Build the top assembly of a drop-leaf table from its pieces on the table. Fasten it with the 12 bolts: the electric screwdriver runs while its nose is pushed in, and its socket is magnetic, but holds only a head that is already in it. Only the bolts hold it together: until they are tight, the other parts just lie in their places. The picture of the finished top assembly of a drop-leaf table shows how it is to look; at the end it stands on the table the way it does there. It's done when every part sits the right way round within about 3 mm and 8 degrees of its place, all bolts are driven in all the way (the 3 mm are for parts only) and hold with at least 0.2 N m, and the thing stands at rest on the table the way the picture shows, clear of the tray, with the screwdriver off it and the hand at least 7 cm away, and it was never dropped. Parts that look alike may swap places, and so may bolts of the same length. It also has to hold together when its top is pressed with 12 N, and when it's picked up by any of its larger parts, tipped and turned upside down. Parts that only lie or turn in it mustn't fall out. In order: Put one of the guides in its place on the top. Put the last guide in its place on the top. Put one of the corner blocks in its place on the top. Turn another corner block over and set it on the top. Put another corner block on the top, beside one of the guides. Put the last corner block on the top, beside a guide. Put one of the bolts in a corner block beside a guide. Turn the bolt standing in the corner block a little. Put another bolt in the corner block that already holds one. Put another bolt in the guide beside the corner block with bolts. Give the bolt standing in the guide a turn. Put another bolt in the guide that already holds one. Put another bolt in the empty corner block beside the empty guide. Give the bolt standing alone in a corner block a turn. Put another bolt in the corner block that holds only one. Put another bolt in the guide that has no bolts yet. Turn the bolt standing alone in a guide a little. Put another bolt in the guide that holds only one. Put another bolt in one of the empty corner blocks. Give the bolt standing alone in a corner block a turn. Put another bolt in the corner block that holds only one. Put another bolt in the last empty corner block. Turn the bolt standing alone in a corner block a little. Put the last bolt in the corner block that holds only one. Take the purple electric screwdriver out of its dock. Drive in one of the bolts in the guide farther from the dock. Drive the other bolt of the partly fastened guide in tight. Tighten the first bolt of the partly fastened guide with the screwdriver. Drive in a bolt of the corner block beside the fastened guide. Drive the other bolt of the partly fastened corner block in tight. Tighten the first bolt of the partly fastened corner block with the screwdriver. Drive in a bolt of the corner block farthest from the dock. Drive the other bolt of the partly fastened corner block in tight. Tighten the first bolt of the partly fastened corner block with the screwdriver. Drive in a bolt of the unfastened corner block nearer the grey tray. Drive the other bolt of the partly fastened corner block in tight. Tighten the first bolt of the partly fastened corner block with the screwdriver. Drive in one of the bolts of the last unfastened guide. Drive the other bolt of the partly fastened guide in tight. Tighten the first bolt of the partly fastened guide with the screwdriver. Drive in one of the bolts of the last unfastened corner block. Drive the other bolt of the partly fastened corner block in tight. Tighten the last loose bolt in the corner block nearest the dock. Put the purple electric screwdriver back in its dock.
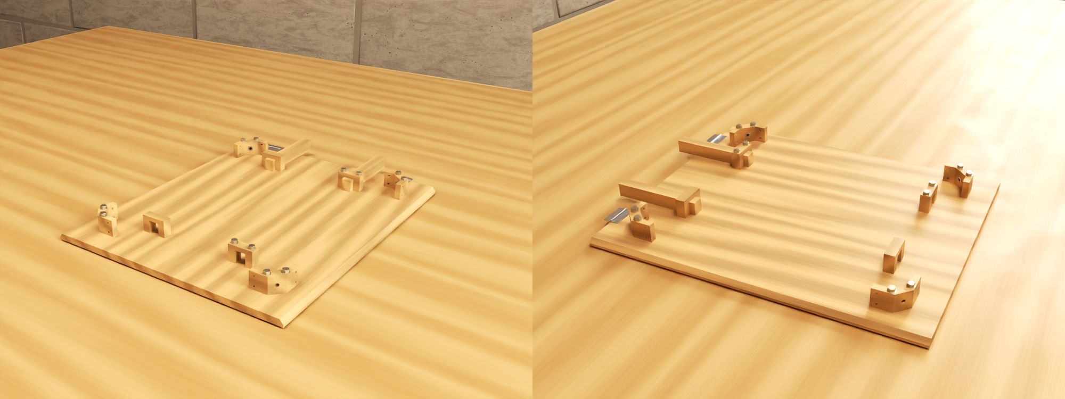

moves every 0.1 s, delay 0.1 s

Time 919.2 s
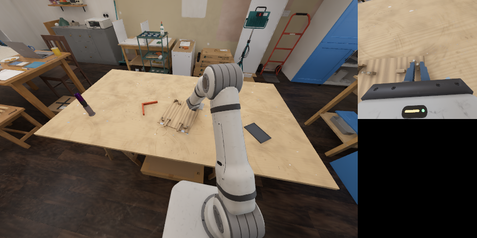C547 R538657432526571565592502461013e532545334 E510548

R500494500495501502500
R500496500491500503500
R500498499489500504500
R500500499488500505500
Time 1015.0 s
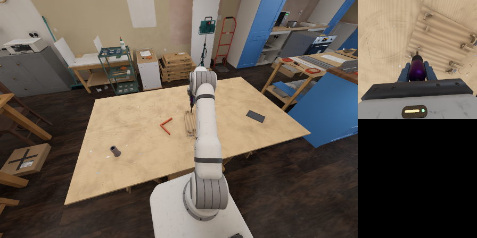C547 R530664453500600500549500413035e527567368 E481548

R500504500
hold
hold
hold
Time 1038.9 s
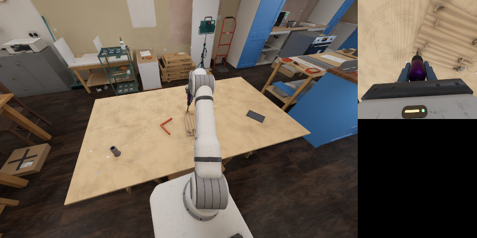C547 R524664458492600502549506413035e527572370 E481548

R512502497501500509500
R512503497501500509500
R511503497501500509500
R511503497501500508500
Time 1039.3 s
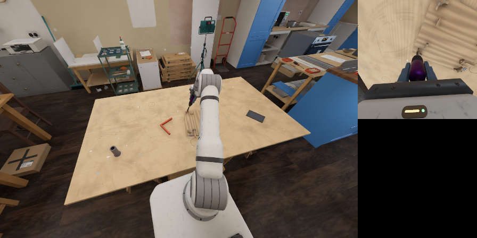C547 R530665457475597505547517413035e534571369 E481548

R510503498501500507500
R509502498501500506500
R507500499500500504500
R505498499500500502500
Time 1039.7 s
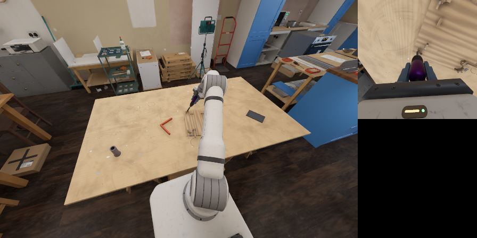C547 R533666456464593507544524414035e540572368 E481548

R503496499500500501500
R502493499
R500490500
R498489500500500499500
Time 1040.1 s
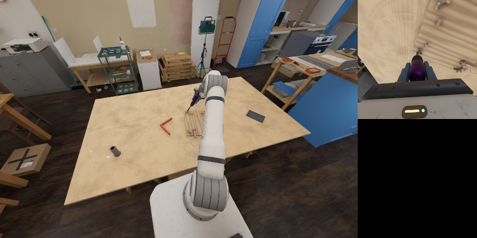C547 R534665456463593507544525414035e541572368 E481548

R496488500500500497500
R490489499499500494500
R483490498498500490500
R477493497498500486500
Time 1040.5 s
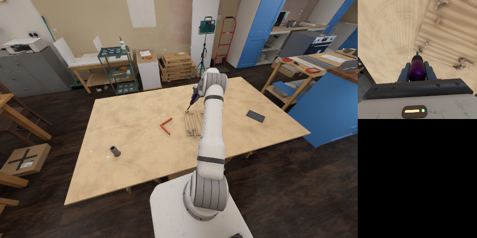C547 R531661456468595506545521413035e539569367 E481548

R474494497498500484500
R474494497497500484500
R475495497497500485500
R480497498498500488500
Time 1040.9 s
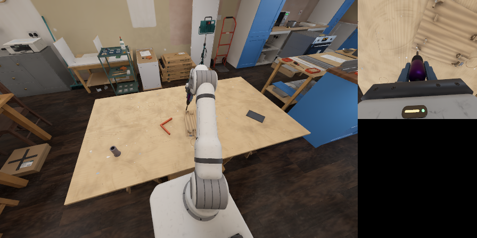C547 R521659455490599503549507413035e527566367 E481548

R487501498499499492500
R494502499499499496500
R497501499499500498500
hold
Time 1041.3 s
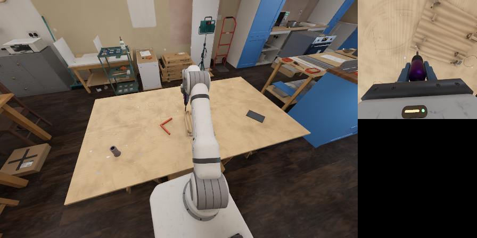C547 R517660454500600501550501413035e521567367 E481548

R500498499
hold
hold
hold
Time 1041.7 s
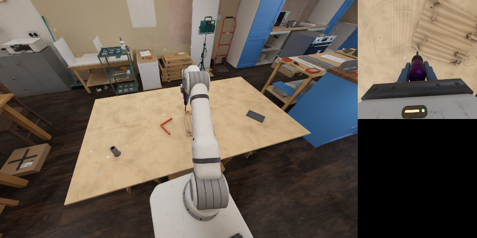C547 R516660454501600500549500413035e520567367 E481548

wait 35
R501499500
R504501501
R506502502
R507503502
R505502502
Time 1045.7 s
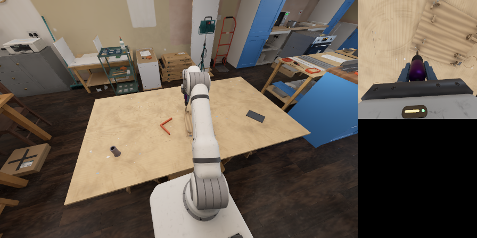C547 R518661455501600500549500413035e521568368 E481548

R503502501
hold
R500501500
hold
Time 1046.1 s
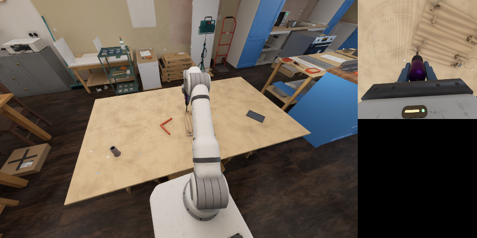C547 R519662456501600500549500413035e522569368 E481548

R500501500
hold
R500501499
R500501499
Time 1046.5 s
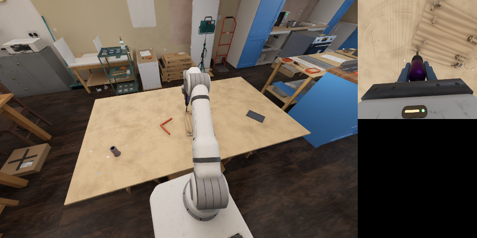C547 R519663456501600500549500413035e521570369 E481548

R500502499
R500501500
R501502500
hold
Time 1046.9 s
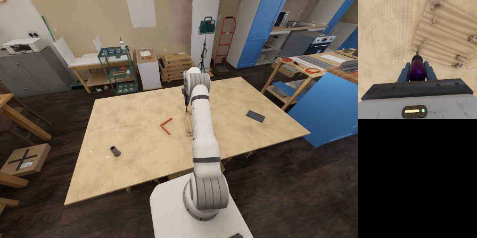C547 R519663456500600501549500413035e521570369 E481548

R501503499
hold
hold
hold
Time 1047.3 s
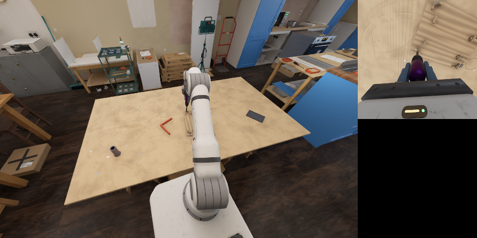C547 R519664456500600501549501413035e522570369 E481548

R500503500
hold
hold
hold
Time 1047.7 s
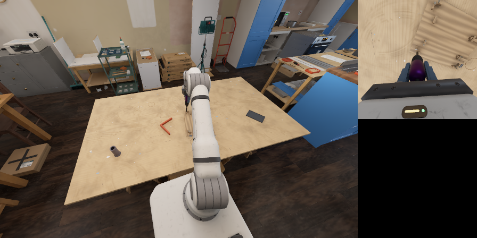C547 R519664456500600501549500413035e522570369 E481548

hold
hold
hold
hold
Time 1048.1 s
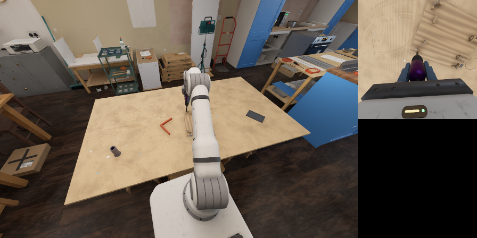C547 R519664456500600501549500413035e522570369 E481548

hold
R501503499
R501504499
hold
R500504500
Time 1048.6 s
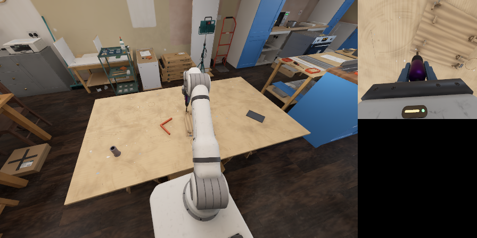C547 R519664456500600501549501413035e522570369 E481548

hold
hold
R501504499
R501505499
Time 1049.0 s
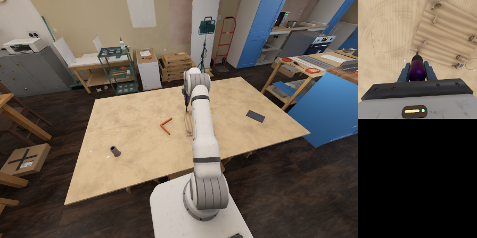C547 R519664456500600501549501413035e522570369 E481548

hold
hold
hold
hold
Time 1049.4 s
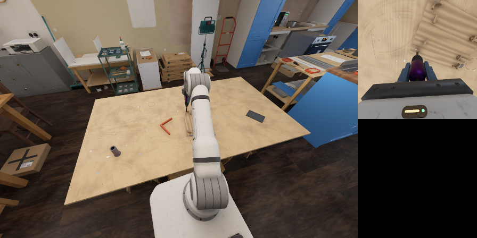C547 R519664456500600501549501413035e522570369 E481548

hold
hold
R500505500
hold
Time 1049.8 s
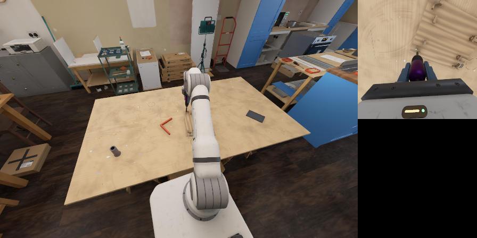C547 R519664456500600501549501413035e522570369 E481548

hold
hold
hold
hold
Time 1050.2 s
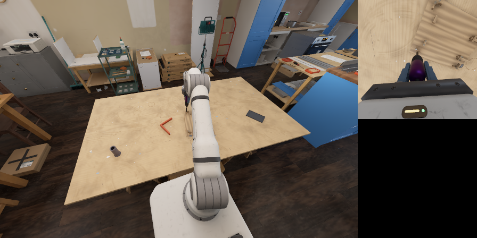C547 R519664456500600501549500413035e522571369 E481548

R501505499
hold
hold
hold
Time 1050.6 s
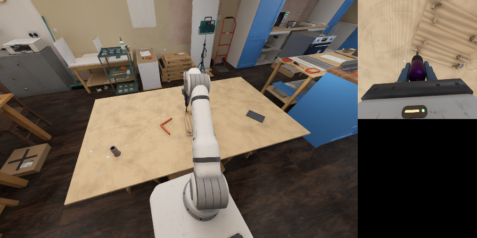C547 R519665456500600501549501413035e522571369 E481548

hold
hold
hold
hold
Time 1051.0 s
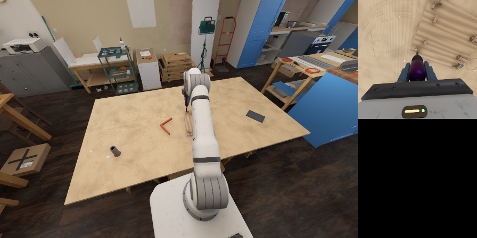C547 R519665456500600501549501413035e522571369 E481548

hold
R500505499
hold
hold
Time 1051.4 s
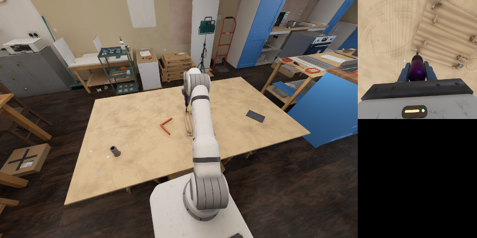C547 R519665456500600501549501413035e522571369 E481548

hold
hold
hold
hold
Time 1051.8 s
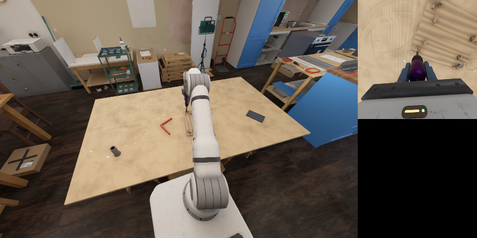C547 R519665456500600501549501413035e522571369 E481548

hold
hold
hold
R501505500
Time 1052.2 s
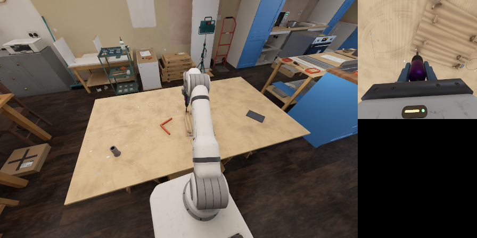C547 R519665456500600501549501413035e522571369 E481548

hold
hold
hold
hold
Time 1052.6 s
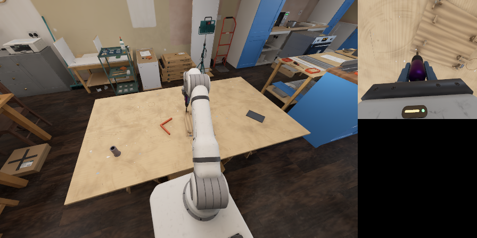C547 R519665456500600501549500413035e522571370 E481548

R500505499
hold
hold
hold
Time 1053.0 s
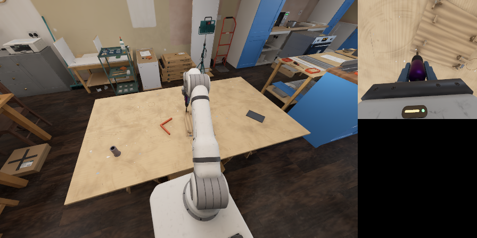C547 R519665456500600501549501413035e522571370 E481548

hold
R501505499
hold
hold
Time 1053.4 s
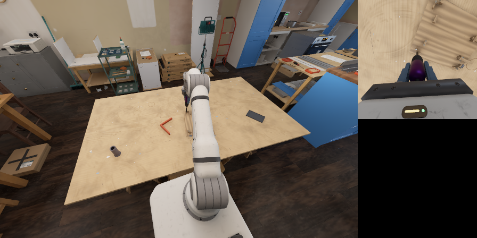C547 R519666456500600501549501413035e522571370 E481548

hold
hold
hold
hold
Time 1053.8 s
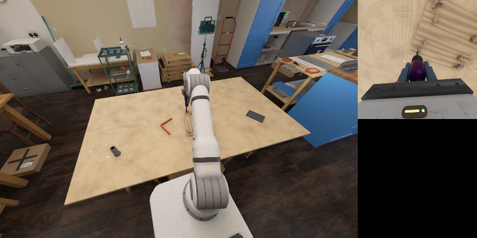C547 R519666456500600501549501413035e522571370 E481548

hold
R501505499
hold
hold
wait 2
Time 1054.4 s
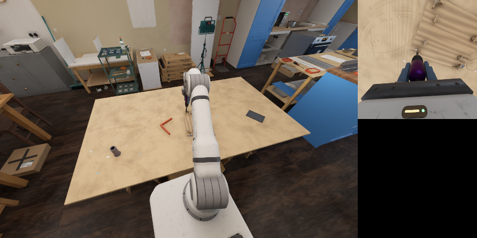C547 R519666456500600501549501413035e522571370 E481548

R501505499
hold
hold
hold
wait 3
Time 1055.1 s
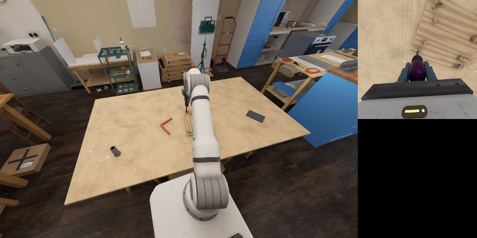C547 R519666456500600501549501413035e522571370 E481548

hold
R501502499
R501500499
R501500500
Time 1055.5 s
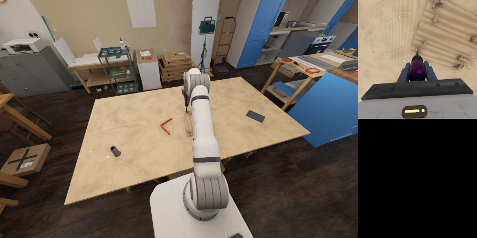C547 R519665456500600501549501413035e522571369 E481548

R501501500
R501501499
hold
hold
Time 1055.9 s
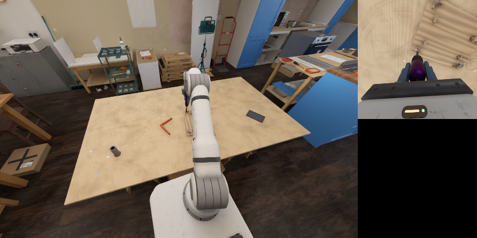C547 R519665456500600501549501413035e522571369 E481548

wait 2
R499501500499500498500
R496501500499500496500
R493501500499500494500
R492501500499500493500
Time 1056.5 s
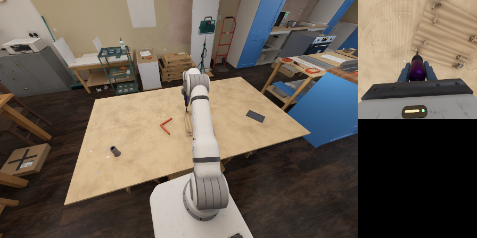C547 R518665456502600500550499413035e520571369 E481548

R491502501499500492500
R489502501498500491500
R488503501498500491500
R488503501498500491500
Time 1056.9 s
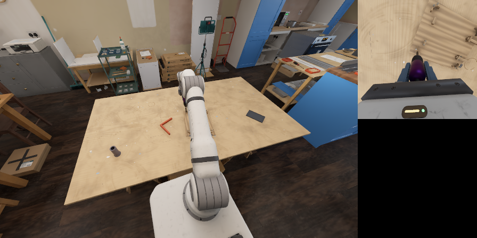C547 R514665457514599499549492413035e515574370 E481548

R489503501498500491500
R489504502498500491500
R489504502498500492500
R490503501498500493500
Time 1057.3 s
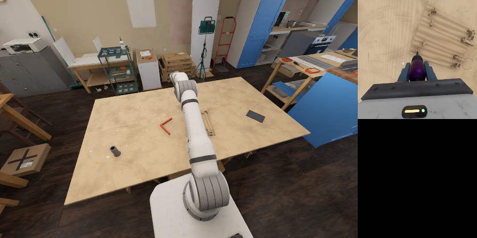C547 R510666457528596497547483414035e508581372 E481548

R492502501498500494500
R494501500499501496500
R497498500499501498500
R498496499
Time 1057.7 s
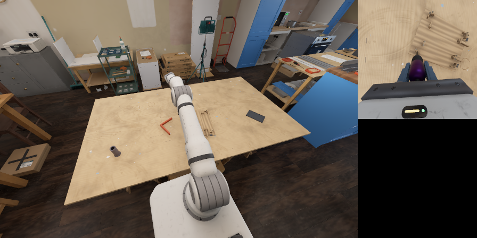C547 R507667458538592495545477414035e504588373 E481548

R499492499
R499490500
R501488500501500501500
R504488500501500503500
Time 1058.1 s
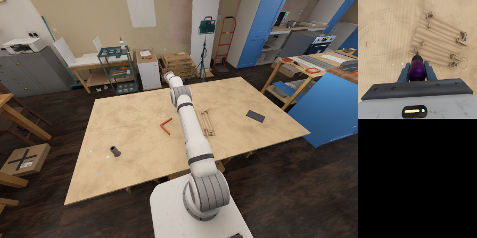C547 R506665458538592494545476414035e503588373 E481548

R510488499502500507500
R515491499502500511500
R519492499503500515500
R519493499503500516500
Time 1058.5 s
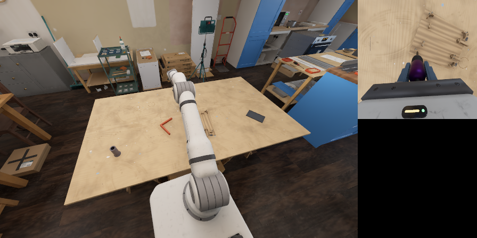C547 R509661458529596496547482413035e508580371 E481548

R519493499503500516500
R517494499502500514500
R513497499501500511500
R508501499501500507500
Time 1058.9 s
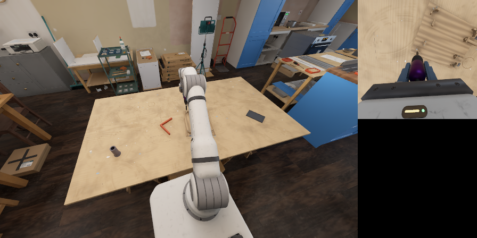C547 R517659458507600500549496413035e518571369 E481548

R504502499
hold
R500498499500500500500
hold
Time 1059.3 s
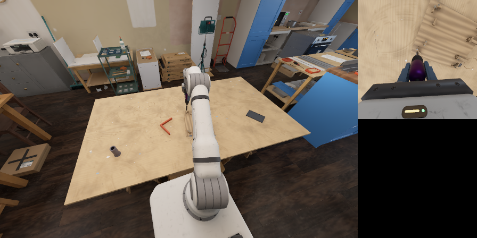C547 R519660457501600501549500413035e521570369 E481548

hold
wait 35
R501499500
R503502501
R505505502
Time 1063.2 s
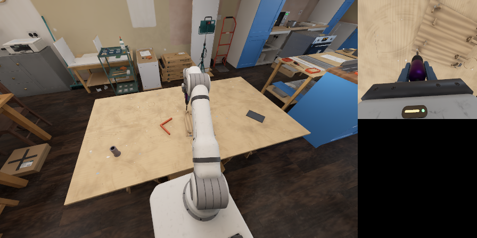C547 R519660457501600501549500413035e521570369 E481548

R506506503
R505504503
R502502501
R500501500
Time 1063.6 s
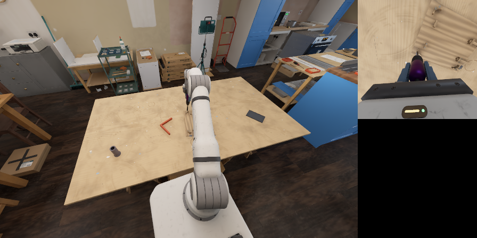C547 R521662458501600501549500413035e522573370 E481548

R500501499
hold
R501500500
R500500500
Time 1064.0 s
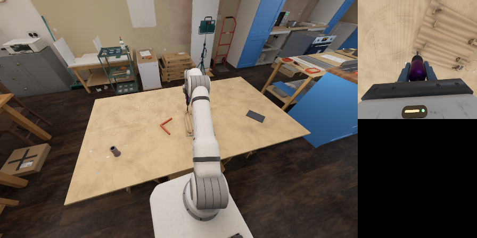C547 R521663458501600501549500413035e523573370 E481548

R500501500
R500501500
R500502499
R500503499
